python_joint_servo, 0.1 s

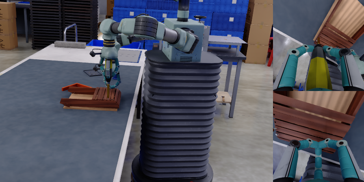R joints 76 3 -85 95 -139 109 -13, 429 99 73, 1 11 -99, -36 -93 -10, 0, tips 0 -6 132, 5 3 132, -6 3 131. L joints 114 46 -112 115 -106 96 -1, 444 232 194, -1 1 -100, 81 -59 -1, 27, tips 0 21 145, 19 -11 145, -18 -11 146. Torso joints 310. Base. Camera 476 1782 652, -11 -94 -33, -99 10 5
right.servo_j([1.331, 0.051, -1.479, 1.659, -2.426, 1.898, -0.227])
right.gripper.move(0.000)
right.move_thumb(0.000, -0.006, 0.132)
right.move_index(0.005, 0.003, 0.132)
right.move_middle(-0.006, 0.003, 0.131)
left.servo_j([1.990, 0.811, -1.947, 2.003, -1.854, 1.682, -0.023])
left.gripper.move(0.027)
left.move_thumb(0.000, 0.021, 0.145)
left.move_index(0.019, -0.011, 0.145)
left.move_middle(-0.018, -0.011, 0.146)
torso.move(0.310)
base.move(0.000, 0.000, 0.000)

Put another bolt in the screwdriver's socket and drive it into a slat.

right.move_thumb(0.000, 0.000, 0.127)
right.move_index(-0.004, -0.002, 0.124)
right.move_middle(0.003, -0.002, 0.124)
left.servo_j([1.989, 0.814, -1.946, 2.008, -1.855, 1.681, -0.021])
left.gripper.move(0.012)
left.move_thumb(0.000, -0.006, 0.130)
left.move_index(-0.013, 0.011, 0.120)
left.move_middle(0.014, 0.010, 0.120)
